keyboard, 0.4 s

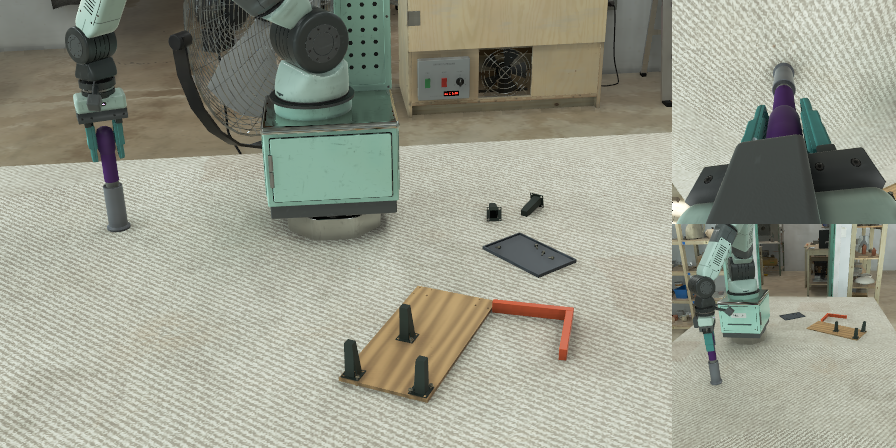R -484 676 1826, 0 100 0, 95 0 32, 40. Camera 840, -2 42 91, 100 4 0

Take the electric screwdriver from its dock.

> r5 x15
